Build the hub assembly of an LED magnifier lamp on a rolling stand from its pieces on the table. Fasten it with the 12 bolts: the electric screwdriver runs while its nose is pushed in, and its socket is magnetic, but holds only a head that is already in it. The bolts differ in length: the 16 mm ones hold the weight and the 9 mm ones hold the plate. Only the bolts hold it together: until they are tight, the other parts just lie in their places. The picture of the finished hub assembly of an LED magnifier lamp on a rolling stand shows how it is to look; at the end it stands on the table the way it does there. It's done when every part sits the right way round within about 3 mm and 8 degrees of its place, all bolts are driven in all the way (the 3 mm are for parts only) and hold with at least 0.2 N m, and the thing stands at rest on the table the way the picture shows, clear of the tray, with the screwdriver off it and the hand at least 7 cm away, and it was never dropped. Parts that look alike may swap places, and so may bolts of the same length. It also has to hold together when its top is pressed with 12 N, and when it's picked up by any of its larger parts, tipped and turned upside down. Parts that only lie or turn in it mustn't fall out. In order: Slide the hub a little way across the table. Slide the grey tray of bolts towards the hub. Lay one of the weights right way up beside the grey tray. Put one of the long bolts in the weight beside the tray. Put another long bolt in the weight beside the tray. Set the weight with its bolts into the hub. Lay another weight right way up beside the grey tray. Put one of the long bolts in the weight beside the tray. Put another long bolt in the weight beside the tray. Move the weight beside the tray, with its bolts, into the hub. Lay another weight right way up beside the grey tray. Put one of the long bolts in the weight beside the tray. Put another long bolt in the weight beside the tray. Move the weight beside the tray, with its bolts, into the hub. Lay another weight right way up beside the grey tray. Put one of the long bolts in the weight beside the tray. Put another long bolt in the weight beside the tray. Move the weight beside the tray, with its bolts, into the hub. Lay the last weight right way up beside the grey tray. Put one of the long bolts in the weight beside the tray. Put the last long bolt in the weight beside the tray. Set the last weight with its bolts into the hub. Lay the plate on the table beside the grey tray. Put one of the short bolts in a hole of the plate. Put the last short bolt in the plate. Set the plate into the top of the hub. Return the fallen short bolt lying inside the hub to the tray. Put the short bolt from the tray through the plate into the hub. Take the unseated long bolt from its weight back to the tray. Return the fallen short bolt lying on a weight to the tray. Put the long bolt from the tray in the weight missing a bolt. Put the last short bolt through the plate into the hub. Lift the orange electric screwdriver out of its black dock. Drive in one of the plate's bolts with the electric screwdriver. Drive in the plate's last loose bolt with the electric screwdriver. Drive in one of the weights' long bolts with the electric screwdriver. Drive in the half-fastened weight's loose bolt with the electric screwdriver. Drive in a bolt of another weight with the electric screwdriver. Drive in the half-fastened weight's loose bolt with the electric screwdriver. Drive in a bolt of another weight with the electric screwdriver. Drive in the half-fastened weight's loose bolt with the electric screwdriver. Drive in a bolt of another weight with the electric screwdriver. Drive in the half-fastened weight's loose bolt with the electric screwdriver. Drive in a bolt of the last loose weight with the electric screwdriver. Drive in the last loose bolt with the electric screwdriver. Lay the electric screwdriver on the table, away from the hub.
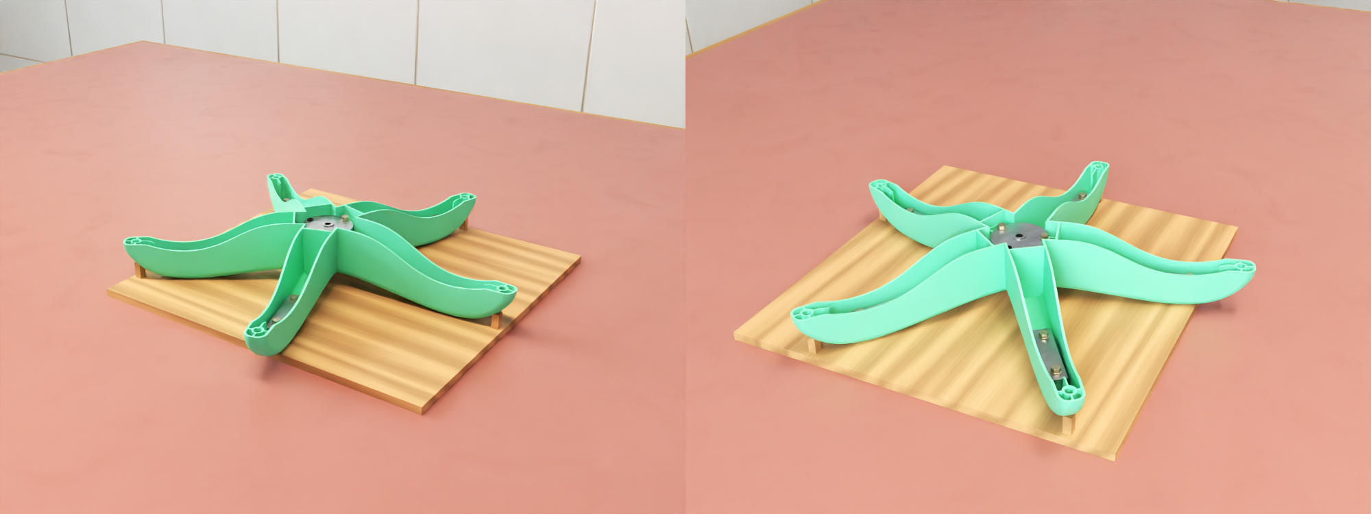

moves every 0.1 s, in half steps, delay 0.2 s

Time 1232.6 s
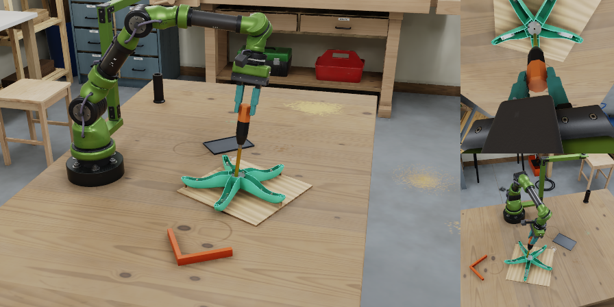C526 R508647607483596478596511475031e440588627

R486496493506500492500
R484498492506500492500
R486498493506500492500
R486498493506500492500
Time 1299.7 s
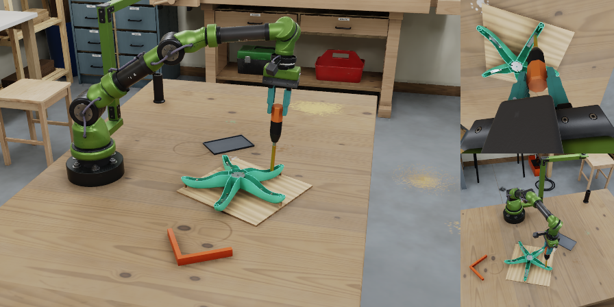C526 R531652621492599490597506475031e459607631

R494502534482500498500
R482502534482500491500
R467502517492500483500
R460502495506498477500
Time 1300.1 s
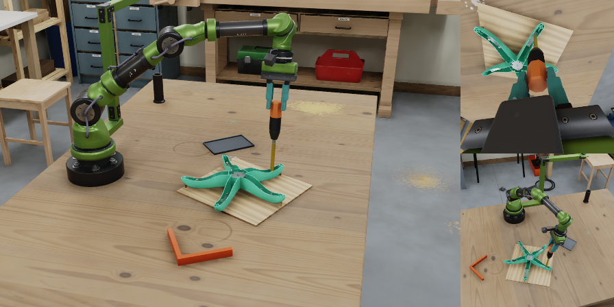C526 R530652628495597475597499475031e455601637

R462502477516498479500
R472502467521498487500
R489502459524498497500
R506502456526500505500
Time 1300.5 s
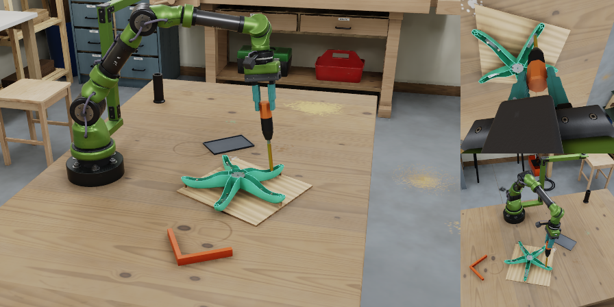C526 R523652625510598482596486476031e441588633

R523502462522500514500
R535500473513498521500
R542500492502498523500
R536500507494498520500
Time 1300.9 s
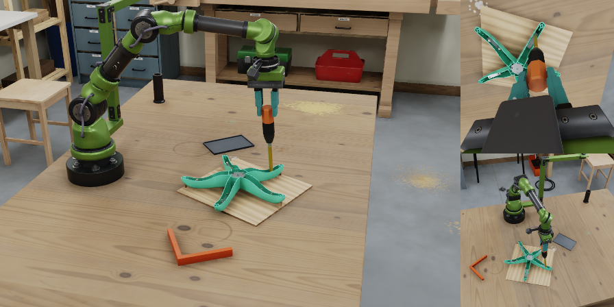C526 R527652616501600501597499475031e448595624

R515498517489500509500
R496498521487500498500
R486498522486500493500
R486498522487500491500
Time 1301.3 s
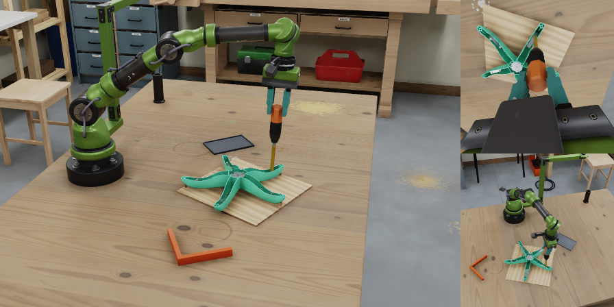C526 R530652620494600494597505476031e457604628

R491500513
hold
hold
hold
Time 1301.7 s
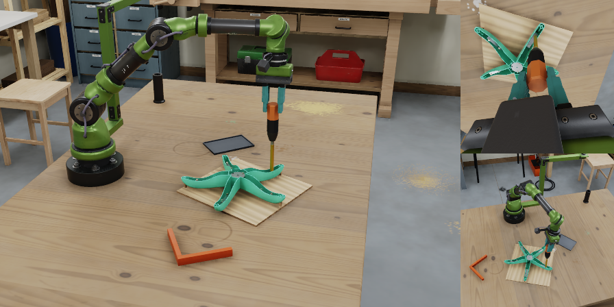C526 R528652622498599488597499475031e452598631

Re501500510
hold
hold
hold
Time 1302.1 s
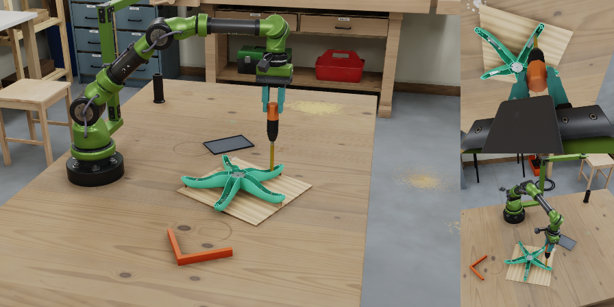C526 R528652622498599488597499475031e452598632

R500500500500500500500
hold
hold
hold
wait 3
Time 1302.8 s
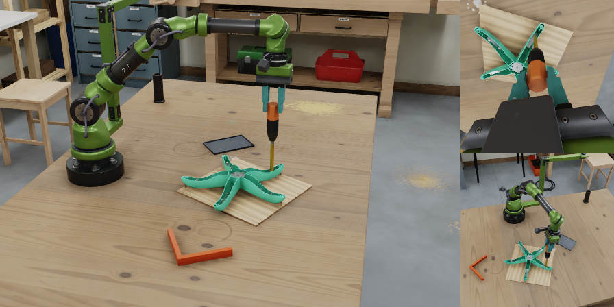C526 R528652622498599488597499475031e452598632

hold
hold
hold
hold
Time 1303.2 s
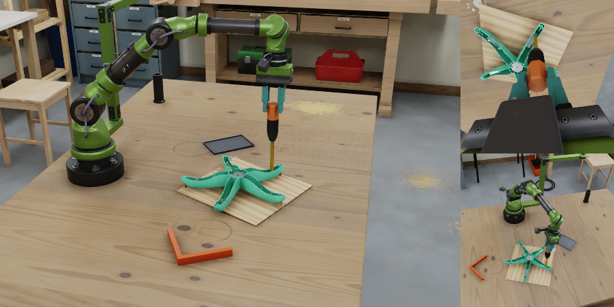C526 R528652622498599488597499475031e452598632

hold
hold
hold
hold
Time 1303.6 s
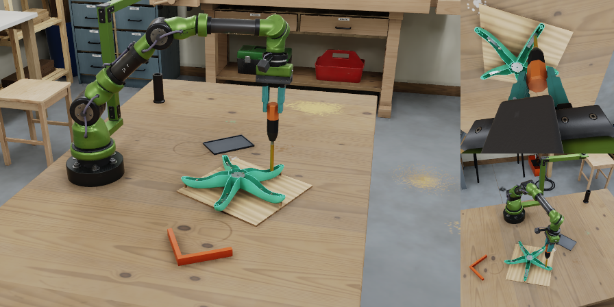C526 R528652622498599488597499475031e452598632

hold
hold
hold
hold
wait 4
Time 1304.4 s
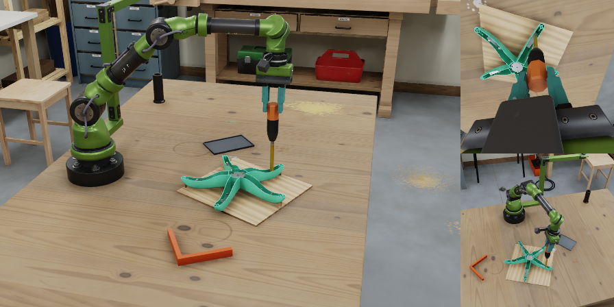C526 R528652622498599488597499475031e452598632

hold
hold
hold
hold
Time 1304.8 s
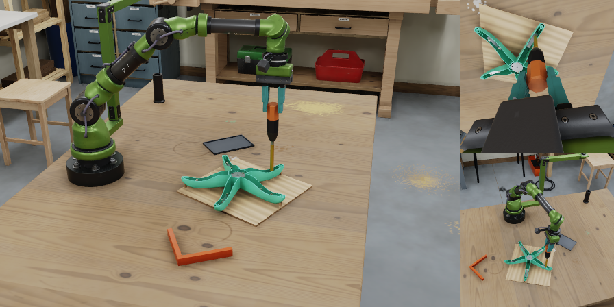C526 R528652622498599488597499475031e452598632

hold
hold
hold
hold
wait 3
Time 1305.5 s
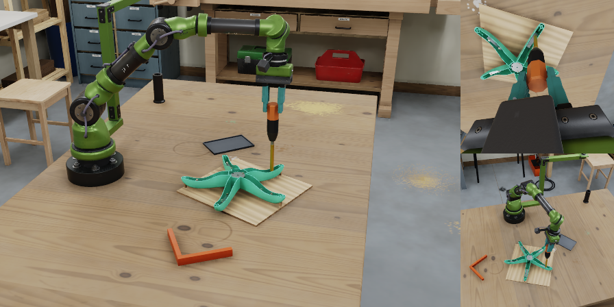C526 R528652622498599488597499475031e452598632

hold
R500504500
R500506500
R500510500
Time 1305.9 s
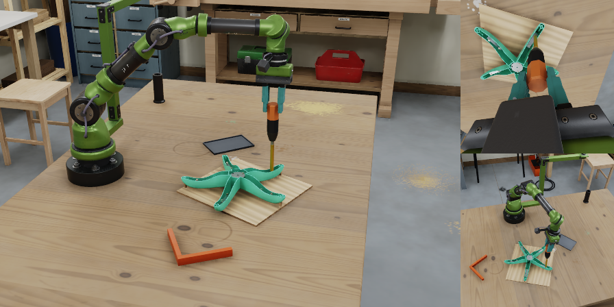C526 R528652622498599488597499475031e452598632

R500510500
R500510500
R500510500
R500510500
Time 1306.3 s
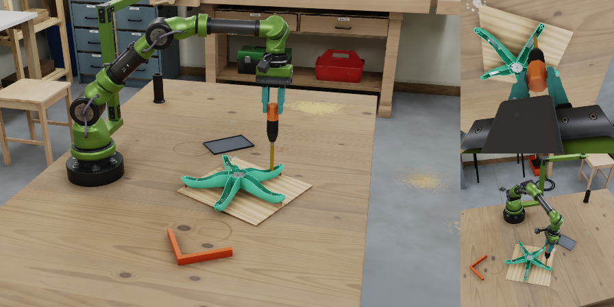C526 R528652622498599488597499475031e452598632

hold
hold
R500510500
hold
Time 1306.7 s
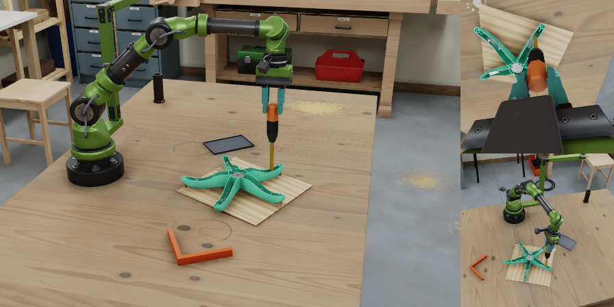C526 R528653622498599488597499476031e452598632

hold
hold
hold
R501510498
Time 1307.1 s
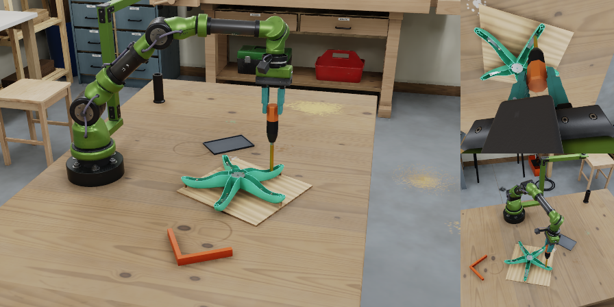C526 R528653622498599488597499475031e452597632

hold
hold
hold
R500510500
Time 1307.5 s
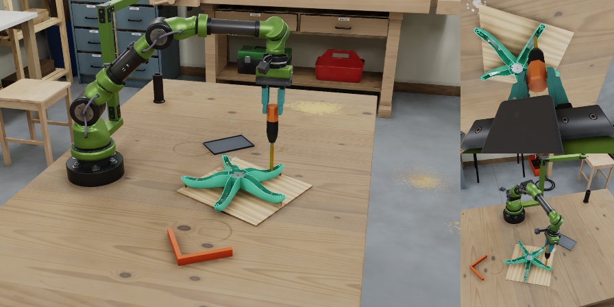C526 R528653622498599488597500475031e452598632

hold
hold
hold
hold
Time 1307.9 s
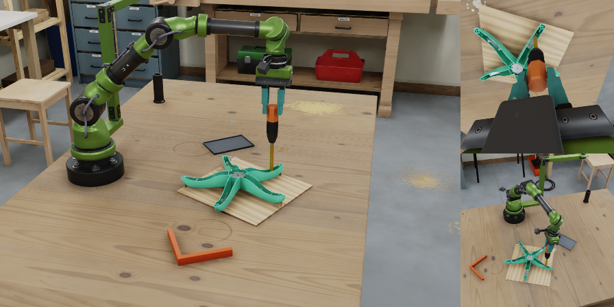C526 R528653623498599488597499476031e452597632

hold
R500510500
hold
hold
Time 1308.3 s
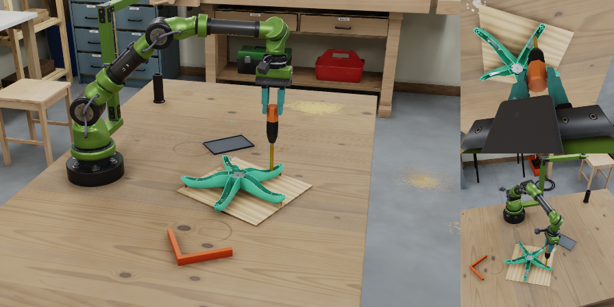C526 R528653622498599488597499475031e452597632

R501510498
hold
hold
hold
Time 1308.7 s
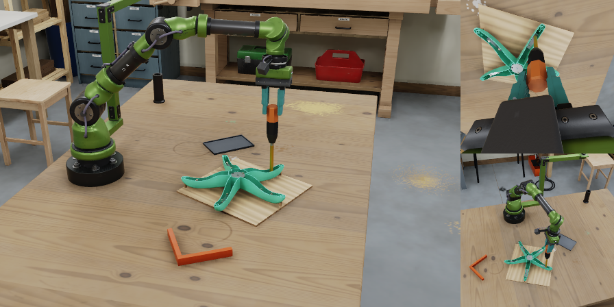C526 R528653622498599488597499475031e452597632

hold
R500510500
hold
hold
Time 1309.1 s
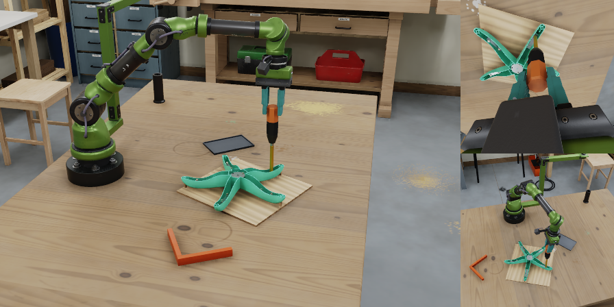C526 R528654622498599488597499475031e452597632

R501510498
hold
hold
hold
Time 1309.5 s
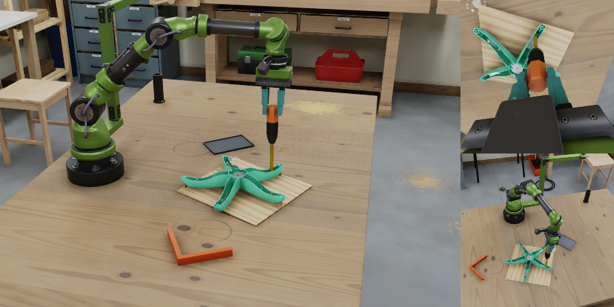C526 R528654622498599488597499475031e452597632

R500510500
hold
hold
hold
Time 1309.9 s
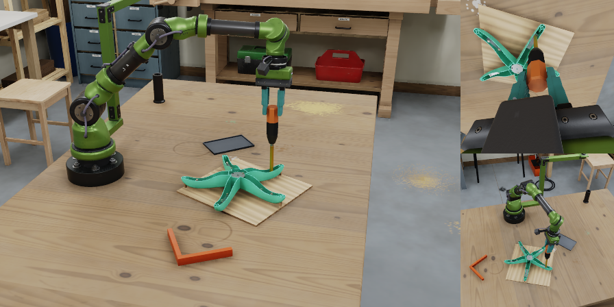C526 R528654622498599488597499475031e452597632

R501510498
hold
hold
hold
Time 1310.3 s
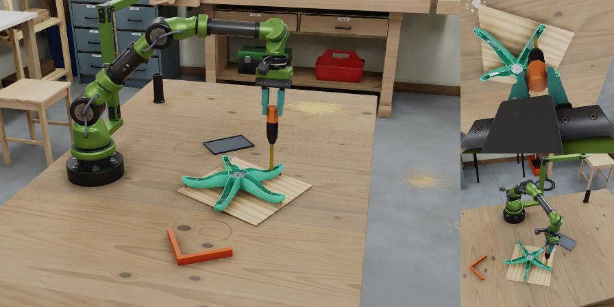C526 R528654622498599488597499475031e452597632

R500510500
hold
hold
hold
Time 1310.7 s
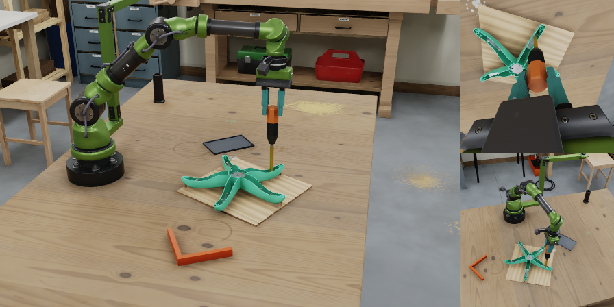C526 R528654622498599488597499475031e452597632

R501510498
hold
hold
R500510500
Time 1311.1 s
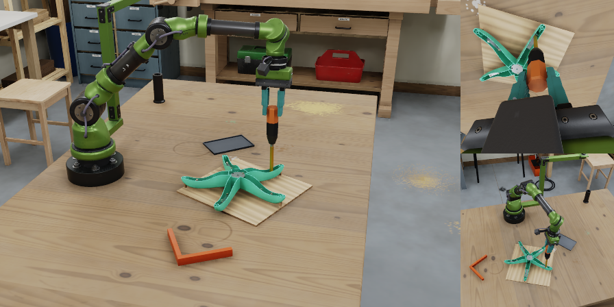C526 R528654622498599488597499475031e452598632

R500512500
hold
R501512498
hold
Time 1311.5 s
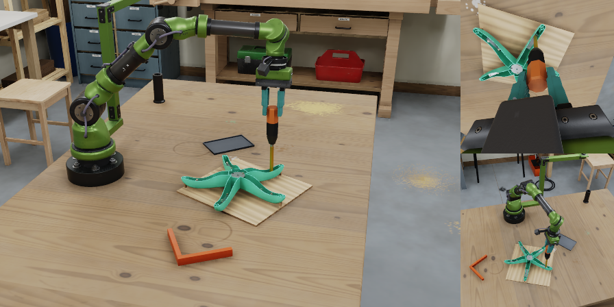C526 R528654623498599488597499476031e452597632

hold
hold
hold
hold
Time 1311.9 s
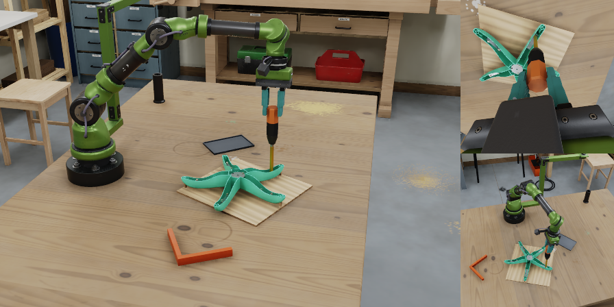C526 R528654622498599488597499475031e452598632

hold
hold
hold
hold
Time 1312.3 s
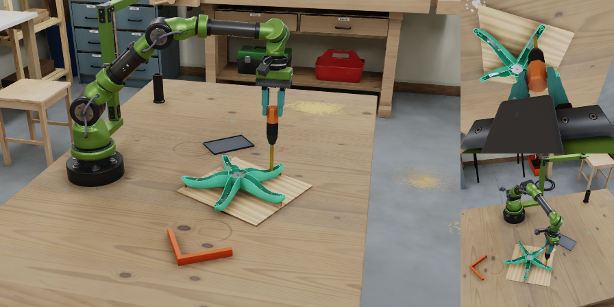C526 R528654622498599488597499475031e452598632

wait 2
R500510500
R502502501
R502496501
R502498501
R495498497502500497500
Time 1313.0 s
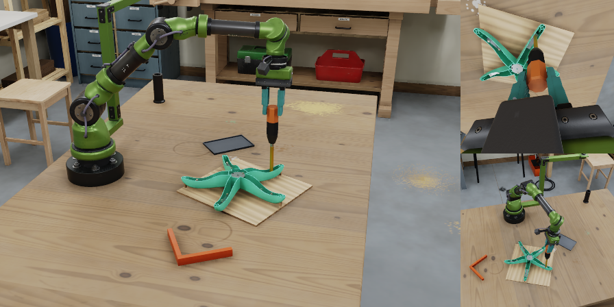C526 R528653623497599488597500475031e452598632

R485500490506500492500
R474502485508500484500
R467502481511500481500
R464506478512500479500
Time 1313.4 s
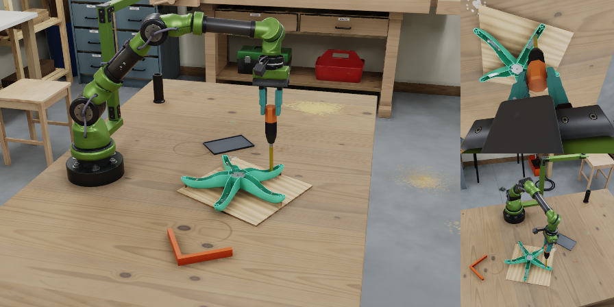C526 R526653621502600491597496475031e449595631

R463508476514500478500
R464510478513500477500
R464512478512500479500
R467514481511500481500
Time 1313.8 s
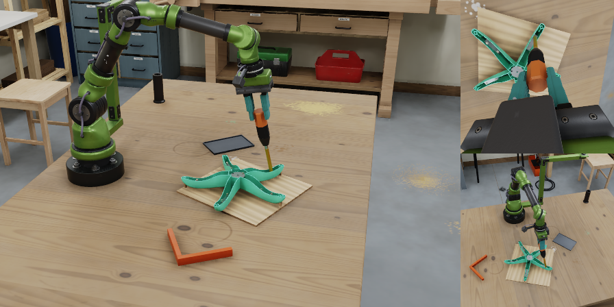C526 R517655616523597504594479474031e429582626

R470514480512500482500
R477512484509500487500
R487506491503500492500
R493498496
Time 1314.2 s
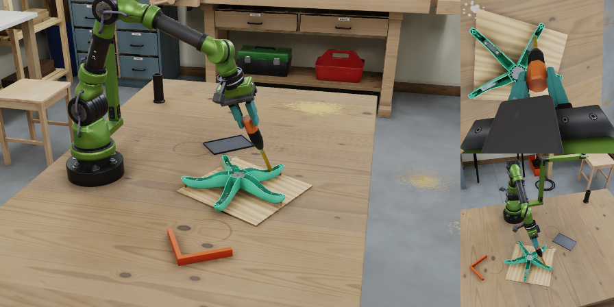C526 R511657612535593512591469471031e421579625

R495492497
R497490498
hold
hold
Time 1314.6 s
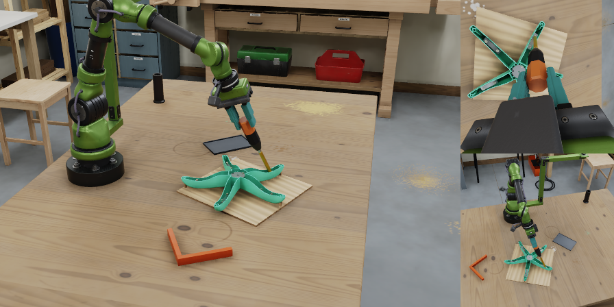C526 R510657611537592512590468471031e418578625

hold
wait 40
R500490500
R500470500
R499456497496502502500
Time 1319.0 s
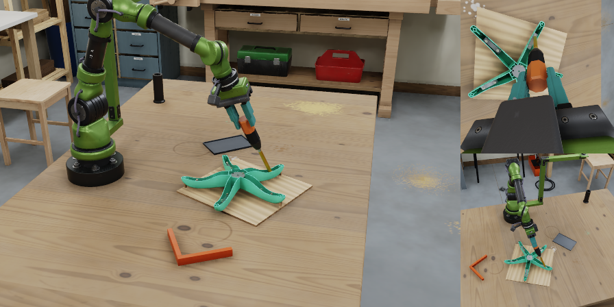C526 R510656611537592512590468471031e418578625

R498464492486506507500
R499478487476508511500
R499486487472508513500
R500492486471508514500
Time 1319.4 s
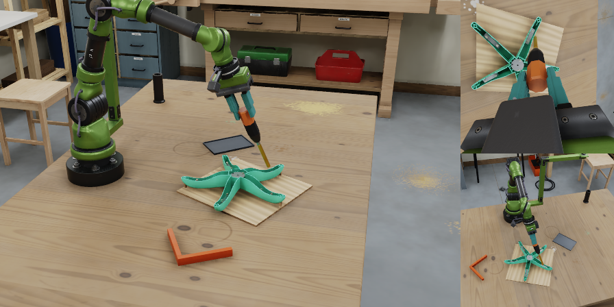C526 R509649610533594504591469471031e417577627

R498494484471508514500
R499492487472508513500
R499492490477508509500
R498496492484504506500
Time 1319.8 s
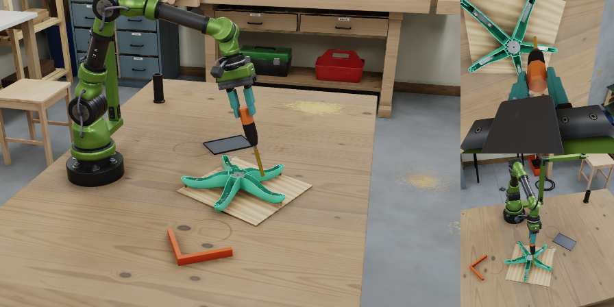C526 R509648606521595478592473472031e421578630

R499496497
R500498500497500501500
hold
hold
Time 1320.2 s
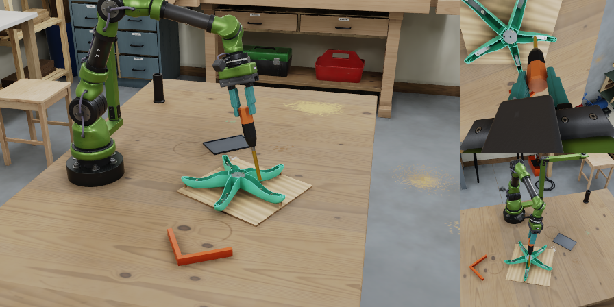C526 R509647605518594471592474472031e422579630

hold
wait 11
R499502494
R496512485503500499500
R497518483
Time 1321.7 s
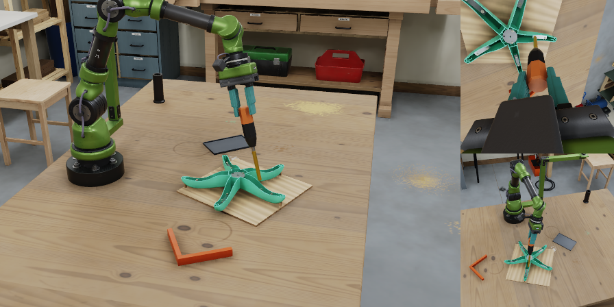C526 R509648605518594470592474472031e422579630

R499518490503500499500
R502516497
R501512498
R503506499
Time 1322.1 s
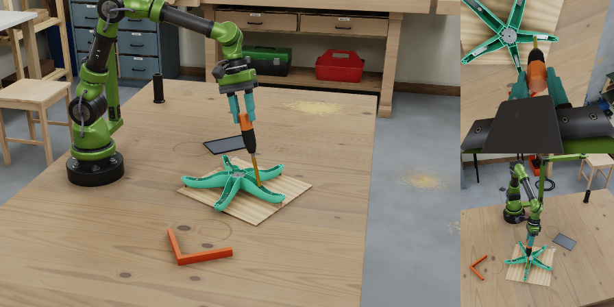C526 R508651603518594472592474471031e423579629

R503502499
R504500498
R503500495
R508498491503500502500
